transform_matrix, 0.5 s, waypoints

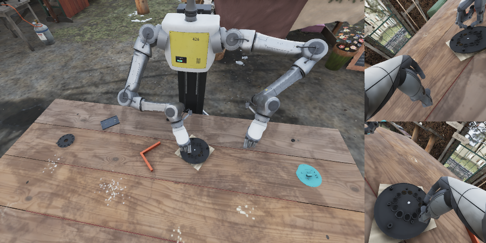R 575 61 52, 2 14 -99, 91 41 8, 3, tips 17 37 122, 19 65 123, 7 48 71, -11 45 63. L 524 370 102, 0 1 -100, -94 34 0, 18, tips 16 -26 122, 17 -75 124, 7 -47 80, -10 -43 71. Base. Camera 1037 129 870, -62 -12 -78, -17 99 -2
right matrix: -0.416 0.909 0.025 0.575 0.902 0.408 0.143 0.061 0.120 0.082 -0.989 0.052; gripper: 0.003; thumb: 0.017 0.037 0.122; index: 0.019 0.065 0.123; middle: 0.007 0.048 0.071; ring: -0.011 0.045 0.063
left matrix: -0.341 -0.940 -0.001 0.524 -0.940 0.341 0.007 0.370 -0.006 0.004 -1.000 0.102; gripper: 0.018; thumb: 0.016 -0.026 0.122; index: 0.017 -0.075 0.124; middle: 0.007 -0.047 0.080; ring: -0.010 -0.043 0.071
base: 0.000 0.000 0.000

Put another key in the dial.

right matrix: -0.501 0.865 0.010 0.588 0.856 0.494 0.153 0.131 0.127 0.085 -0.988 0.038; gripper: 0.000; thumb: 0.015 0.042 0.120; index: 0.020 0.059 0.121
left gripper: 0.019; thumb: 0.016 -0.027 0.122; middle: 0.007 -0.047 0.079
